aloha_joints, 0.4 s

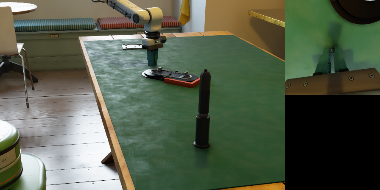R joints -60 71 116 114 119 75 -3, 767 49 14, 1 -1 -100, -86 -52 0, 14. Torso joints 436. Base. Camera 336 -1912 578, 18 92 -34, 98 -19 0
[-1.043, 1.238, 2.032, 1.982, 2.078, 1.302, -0.056, 0.15, 0.436, 0.000, 0.000, 0.000]

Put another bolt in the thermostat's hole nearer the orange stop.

[-1.299, 1.158, 2.031, 2.048, 2.092, 1.022, 0.157, 0.24, 0.435, 0.000, 0.000, 0.000]
